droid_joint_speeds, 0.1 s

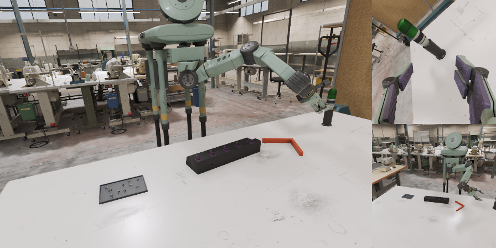R joints -56 113 117 80 113 101 -75, 737 419 157, -20 84 -50, 76 -19 -62, 70. Torso joints 600. Base. Camera 1373 -503 429, -87 35 -34, 39 92 -6

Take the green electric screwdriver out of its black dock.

[-0.06, -0.12, 0.06, -0.09, 0.37, 0.09, -1.41, 0.42, 0.000, 0.000, 0.000, 0.00]
